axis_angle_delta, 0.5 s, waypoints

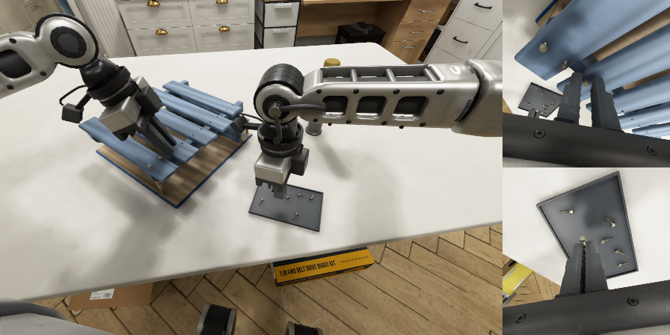R 371 5 50, -3 -11 -99, 97 -23 -1, 2. L 401 244 107, 9 -35 -93, 97 26 -1, 13. Base. Head 11 49. Camera 117 15 407, 65 13 -75, 19 -98 0

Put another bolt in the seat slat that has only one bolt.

right position: 3.1 1.6 1.4; rotation: 0.92 -0.13 0.36 21.9; gripper: 0.0
left position: 0.0 0.0 0.3; rotation: 0.64 -0.75 0.19 0.1; gripper: 1.2
base: 0.0 0.0 0.0
